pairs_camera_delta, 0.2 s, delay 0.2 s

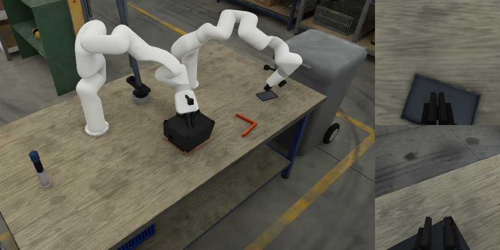R 13 -11 1542, 22 97 -11, -96 19 -23, 14. L 489 -227 1984, -37 48 80, 75 -35 56, 2. Camera 1172, 1 -76 -65

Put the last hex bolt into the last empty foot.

R: position x=+35 y=-77 z=+39 rotation rx=-0.6 ry=-12.9 rz=-11.8 grip=+4 | L: position x=-65 y=+13 z=-61 rotation rx=-10.5 ry=+10.9 rz=+26.6 grip=-2
